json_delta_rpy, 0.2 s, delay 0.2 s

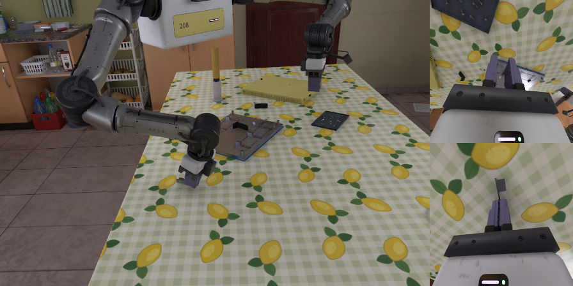R 413 -288 32, -31 -14 -94, -40 91 0, 1. L 389 252 165, 3 -2 -100, 52 -85 3, 18. Base. Camera 1109 -697 571, -72 51 -47, 60 80 -6

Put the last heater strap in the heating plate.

{"right": {"position": {"x": 3.3, "y": 17.6, "z": 18.1}, "rotation": {"roll": 8.5, "pitch": -0.2, "yaw": 0.0}, "grip": 0.00}, "left": {"position": {"x": -1.7, "y": -45.9, "z": 7.3}, "rotation": {"roll": -1.9, "pitch": -4.3, "yaw": -5.1}, "grip": 0.22}}
